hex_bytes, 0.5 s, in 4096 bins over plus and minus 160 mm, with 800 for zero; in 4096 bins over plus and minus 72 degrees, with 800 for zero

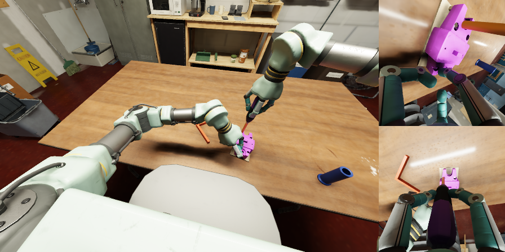R 257 361 367, -3 100 1, 55 3 -83, 25, tips 0 -20 146, 20 11 146, -17 9 146. L 224 501 280, 59 80 -13, 70 -43 57, 10, tips 0 -1 147, 16 -10 108, -17 -10 108. Base. Camera 562, 0 78 63, 100 0 0

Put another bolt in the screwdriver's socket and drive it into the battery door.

80D8067FC800800800ECC8008008008008008008008008007C9761599800800800EDF80082C80F800800800800800800800800800
